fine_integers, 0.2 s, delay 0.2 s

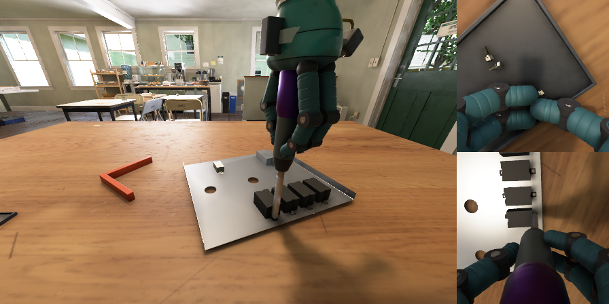R 410 -80 155, 1 -1 -100, -94 -35 -1, 20, tips 0 -19 145, 12 18 146, -12 18 147. L 348 443 3, -4 -5 -100, -62 -78 6, 0, tips 0 7 129, 12 -5 130, -12 -4 131. Base. Head 0 24. Camera 194 0 232, 91 0 -41, 0 -100 0
41019,-7984,15477,25781,-17938,256,1959,0,-1868,14500,1151,1770,14581,-1152,1831,14662,34768,44314,341,29132,-10104,-297,0,0,673,12937,1151,-454,13033,-1151,-442,13084,0,0,0,-2,4204

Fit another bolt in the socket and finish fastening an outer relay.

41011,-7983,15566,25782,-17940,256,452,0,1146,12991,1151,-553,13571,-1152,-948,13278,34769,44314,541,29132,-10105,-295,0,0,381,12797,1152,-134,12826,-1152,-142,12884,0,5,0,-2,4219
